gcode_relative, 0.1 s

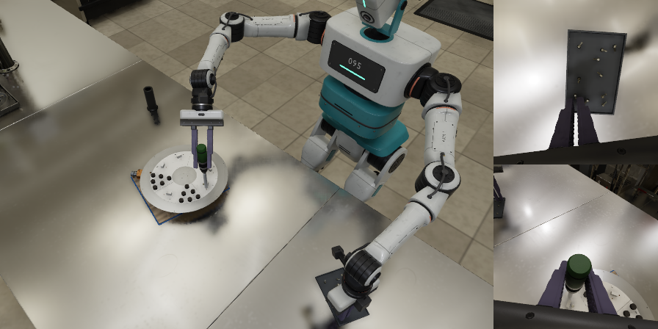R 665 -115 192, 45 55 -71, 77 -64 0, 30. L 605 443 24, 1 7 -100, -99 15 0, 7. Base. Camera 1029 515 1025, -43 -49 -76, -77 64 1

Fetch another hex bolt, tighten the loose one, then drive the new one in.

T1 G91 G1 X0.1 Y0.1 Z-1.0 A0.0 B0.0 C0.0 S0.3
T2 G91 G1 X0.0 Y0.0 Z-2.5 A0.0 B0.0 C0.0 S8.3
